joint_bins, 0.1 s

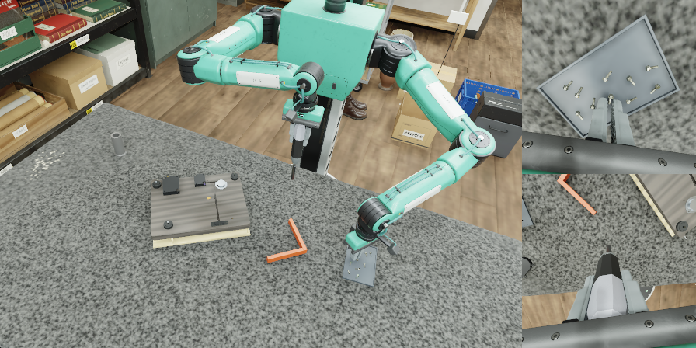R joints 89 11 -80 101 91 -100 85, 489 59 1055, 0 0 -100, 8 -100 0, 32. L joints 67 50 -86 86 77 -75 -88, 613 333 779, -2 -2 -100, 81 -58 0, 6. Torso joints 639. Base. Camera 1359 272 1751, -67 -25 -69, -40 91 6

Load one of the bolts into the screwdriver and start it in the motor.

128 128 128 128 128 128 128 51 127 128 128 127 128 129 128 19 128 128 128 128
